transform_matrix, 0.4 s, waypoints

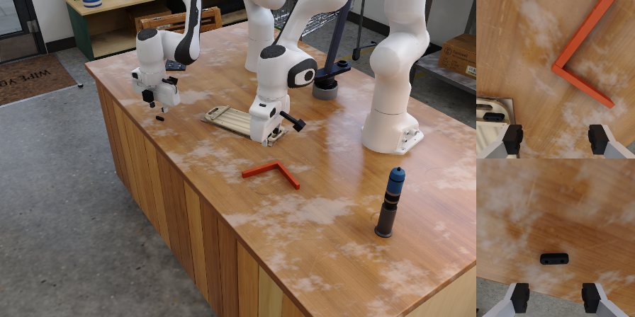R 632 -208 57, 0 0 -100, -37 93 0, 50. L 454 244 112, 0 0 -100, 89 45 0, 62. Camera 1173 1180 917, -43 -67 -60, -84 55 -2
right matrix: -0.929 -0.371 -0.005 0.632 -0.371 0.929 0.003 -0.208 0.003 0.004 -1.000 0.057; gripper: 0.050
left matrix: -0.452 0.892 -0.003 0.454 0.892 0.452 0.000 0.244 0.002 -0.003 -1.000 0.112; gripper: 0.062

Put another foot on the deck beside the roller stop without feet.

right matrix: -0.929 -0.371 -0.005 0.632 -0.371 0.929 0.002 -0.208 0.004 0.004 -1.000 0.058
left matrix: -0.632 0.775 -0.001 0.502 0.775 0.632 0.004 0.387 0.004 0.002 -1.000 0.171
